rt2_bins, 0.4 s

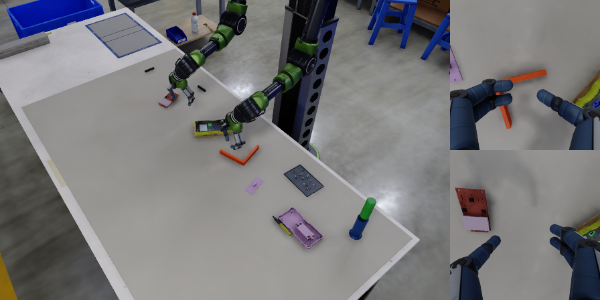R 556 -148 852, -9 -3 -100, -45 89 2, 81, tips 0 -49 146, 12 48 147, -12 49 147. L 544 235 840, 18 3 -98, -1 -100 -3, 34, tips 0 26 130, 12 -25 130, -12 -25 131. Base. Camera 1230 1131 1995, -41 -56 -73, -81 59 0

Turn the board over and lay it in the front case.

0 150 69 121 125 128 99 85 128 128 128 128 128 128 128 128 128 128 128 128 128 128 128 186 128 128 128 128 128 128 128 128 128 128 128 128
